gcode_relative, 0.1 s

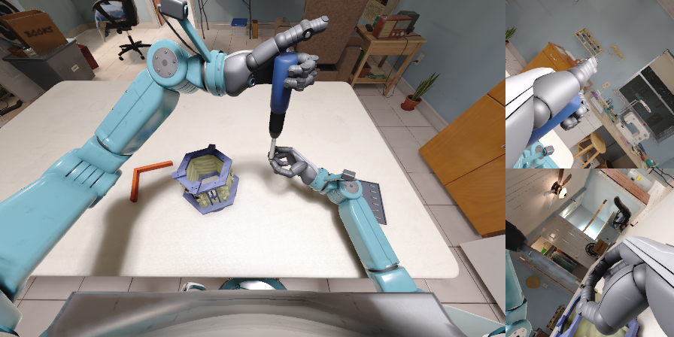R 438 -40 166, -24 95 19, 97 24 2, 0, tips 18 41 106, 20 53 107, 7 45 63. L 391 -82 402, -74 -67 3, -67 74 5, 0, tips 66 -95 79, 22 -46 81, 5 -44 79. Base. Head 0 55. Camera 167 0 525, 57 0 -82, 0 -100 0

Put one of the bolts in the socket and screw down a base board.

G4 P0
